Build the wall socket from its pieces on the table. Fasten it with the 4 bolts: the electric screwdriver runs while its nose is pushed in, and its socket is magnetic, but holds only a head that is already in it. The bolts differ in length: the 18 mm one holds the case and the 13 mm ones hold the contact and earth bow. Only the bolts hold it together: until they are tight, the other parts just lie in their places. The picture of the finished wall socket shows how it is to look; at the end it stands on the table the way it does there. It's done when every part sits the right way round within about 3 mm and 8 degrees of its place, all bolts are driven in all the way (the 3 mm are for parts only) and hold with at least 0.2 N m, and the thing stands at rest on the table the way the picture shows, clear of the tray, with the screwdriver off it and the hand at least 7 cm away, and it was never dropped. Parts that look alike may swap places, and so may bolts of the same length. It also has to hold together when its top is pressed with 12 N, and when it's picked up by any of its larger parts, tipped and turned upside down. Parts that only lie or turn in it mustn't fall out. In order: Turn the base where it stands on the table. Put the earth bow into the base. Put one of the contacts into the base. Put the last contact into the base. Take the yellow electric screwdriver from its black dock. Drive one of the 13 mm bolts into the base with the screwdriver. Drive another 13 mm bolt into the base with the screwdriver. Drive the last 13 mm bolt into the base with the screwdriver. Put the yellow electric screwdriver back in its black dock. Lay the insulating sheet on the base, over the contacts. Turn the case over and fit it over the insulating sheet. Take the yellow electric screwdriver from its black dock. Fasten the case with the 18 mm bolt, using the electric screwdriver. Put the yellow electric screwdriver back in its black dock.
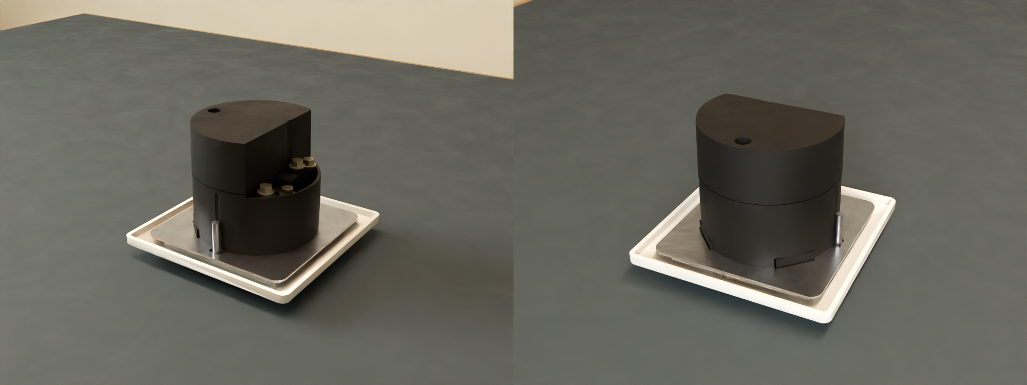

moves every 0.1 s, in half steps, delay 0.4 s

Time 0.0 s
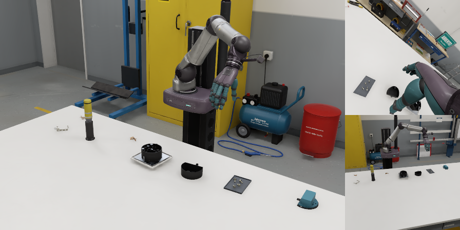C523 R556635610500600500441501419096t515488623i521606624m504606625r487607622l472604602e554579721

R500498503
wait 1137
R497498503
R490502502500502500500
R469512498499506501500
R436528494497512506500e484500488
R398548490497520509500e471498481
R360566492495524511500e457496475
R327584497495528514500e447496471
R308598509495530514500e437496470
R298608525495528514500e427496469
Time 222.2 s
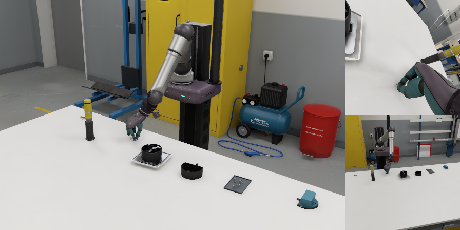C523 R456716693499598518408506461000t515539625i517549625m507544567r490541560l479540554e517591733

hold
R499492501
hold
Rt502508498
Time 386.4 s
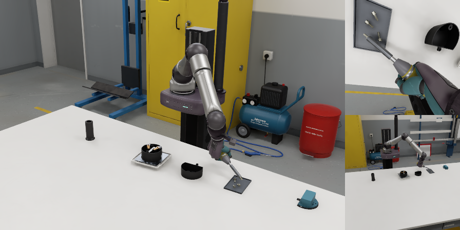C523 R565709635562554557444581483000t535562604i520535575m505535574r492528570l480528570e529605683

hold
hold
hold
hold
Ri500507477
hold
hold
hold
hold
hold
hold
hold
hold
hold
hold
Ri501507477
hold
hold
hold
hold
hold
Rr498513478
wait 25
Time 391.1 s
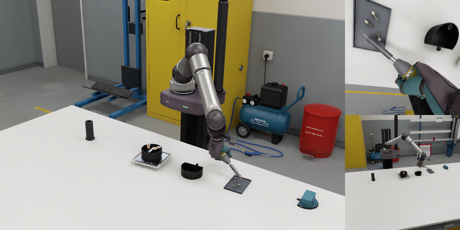C523 R565709635562554557444581483000t535562604i520535575m505535574r491528570l480528570e529605683

hold
hold
hold
hold
hold
hold
Rr498514479
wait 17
Rr498513478
hold
hold
hold
hold
hold
R497492500
R494484500497498500500
R483476495493496502500
R469470489486492503500i502506477
R449466479479488505500
R431462471470482505500m499508476
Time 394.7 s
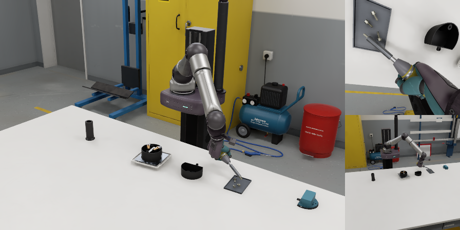C523 R565709635562554557444581483000t535562604i520535575m505535574r491528570l480528570e529605683

R414462465466476507500
R403464463462472508500i501507477
R399466462462470511500
R399468464462470514500
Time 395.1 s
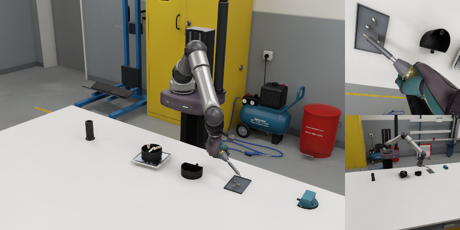C523 R561705634560558556444580477000t535562604i520535574m505535574r491528570l480528570e528601685

R400466466464468515500m500508476
R402466470464468515500
R402466473465466516500
R403468474466466518500i501507477
